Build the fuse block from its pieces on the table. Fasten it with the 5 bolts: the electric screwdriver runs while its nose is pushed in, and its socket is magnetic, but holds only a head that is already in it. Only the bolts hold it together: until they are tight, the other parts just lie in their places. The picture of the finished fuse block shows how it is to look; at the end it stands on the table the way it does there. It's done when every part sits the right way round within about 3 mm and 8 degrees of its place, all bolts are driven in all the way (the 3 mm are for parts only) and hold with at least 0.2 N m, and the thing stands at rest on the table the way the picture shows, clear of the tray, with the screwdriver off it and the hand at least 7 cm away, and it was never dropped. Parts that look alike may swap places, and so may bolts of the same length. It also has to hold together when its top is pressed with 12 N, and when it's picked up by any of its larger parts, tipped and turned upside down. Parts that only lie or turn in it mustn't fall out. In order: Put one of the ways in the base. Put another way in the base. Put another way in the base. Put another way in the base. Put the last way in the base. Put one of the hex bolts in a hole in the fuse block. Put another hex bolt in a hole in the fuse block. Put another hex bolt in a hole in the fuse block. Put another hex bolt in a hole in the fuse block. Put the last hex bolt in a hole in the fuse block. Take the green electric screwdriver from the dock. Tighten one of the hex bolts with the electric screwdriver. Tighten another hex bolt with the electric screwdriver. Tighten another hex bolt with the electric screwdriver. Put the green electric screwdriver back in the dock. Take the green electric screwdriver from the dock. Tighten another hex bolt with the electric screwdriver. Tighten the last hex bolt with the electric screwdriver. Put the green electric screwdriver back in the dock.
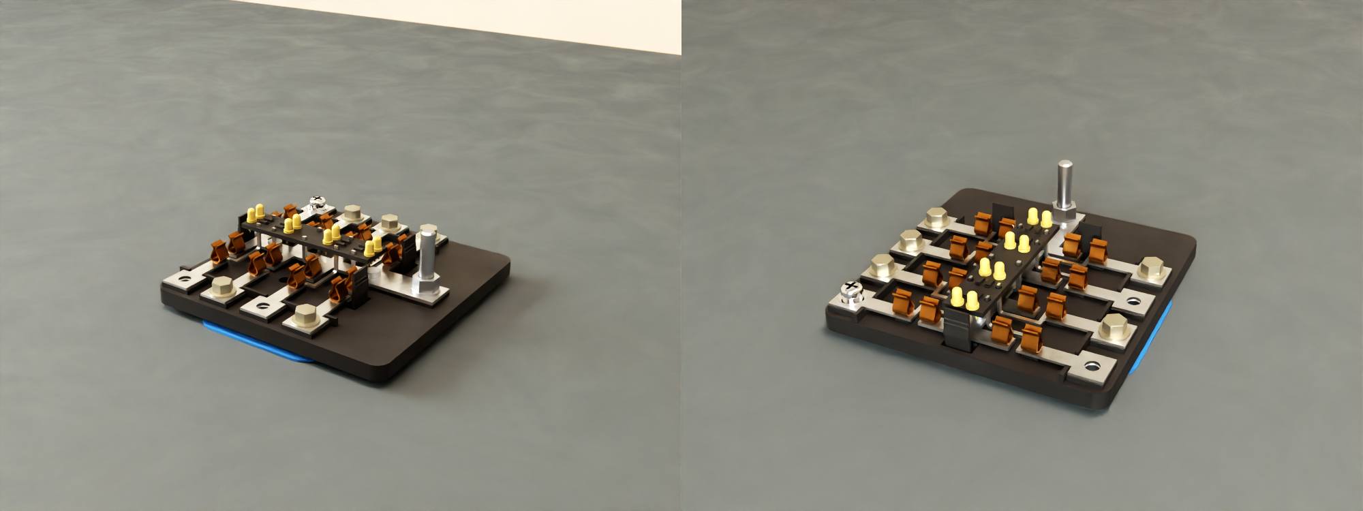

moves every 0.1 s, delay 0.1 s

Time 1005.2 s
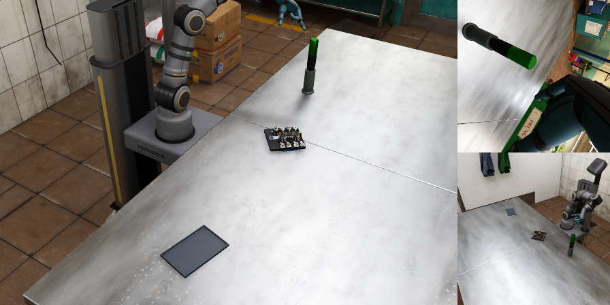C538 R555667649512553416592526530055t513493604i513586605m506537562e468660635

R522505555500476500500
R519512547500479500500
R514525533501485499500
R509537519501491499500
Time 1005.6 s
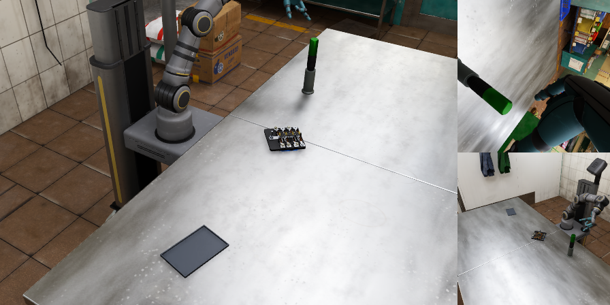C538 R563669667534553422581527553055t513493604i513586605m506537562e472664640

R504549508
R501554501500498500500
R500556498
R500555497
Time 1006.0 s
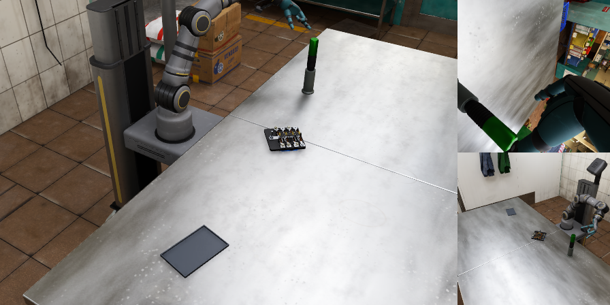C538 R565685671538553424578526557055t513493604i513586605m506537562e469662638

R499549498
R499541499
R499530499
R500521499
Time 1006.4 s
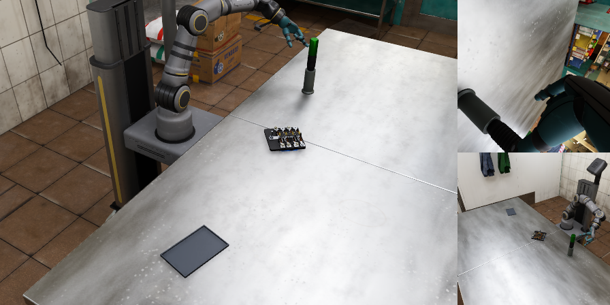C538 R565699671538553424578526557055t513493604i513586605m506537562e468662638

R500511499
hold
hold
hold
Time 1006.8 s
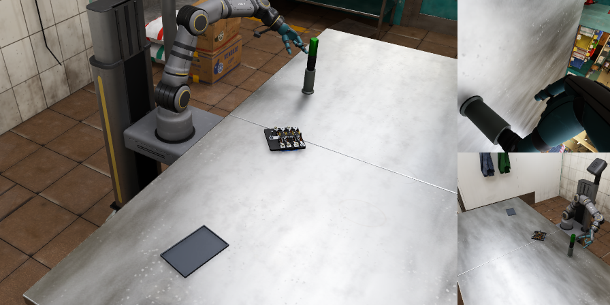C538 R564705671538553424577526558055t513493604i513586605m506537562e468662638

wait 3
Rt500499500i501501500m499499504
Rt500498500i504502500m499503519
Rt500497499i506503499m498521536
Rt500497499i506503499m499541537
Rm499543524
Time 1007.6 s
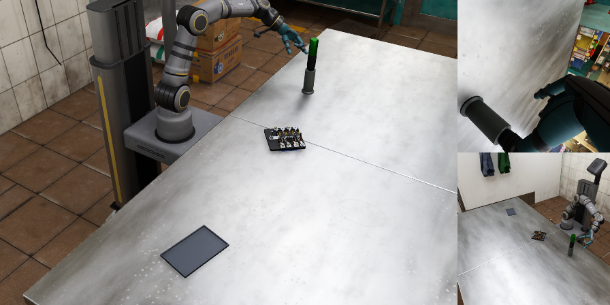C538 R564705671538553424577526558062t513491604i517587605m504545589e468662638

Rm502536509
Rm502520501
hold
hold
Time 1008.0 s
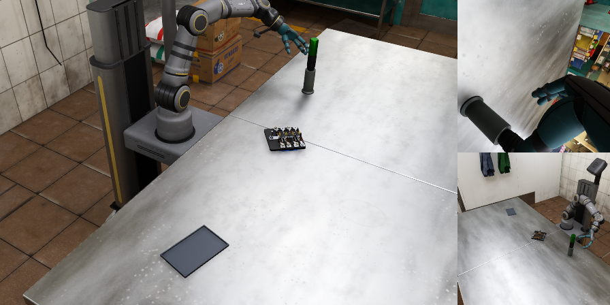C538 R564705671538553424577526558080t512490603i519586605m505588605e468662638

hold
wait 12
R501500497t500503501i501500500m500496500
R503500493i501501499
R507500486
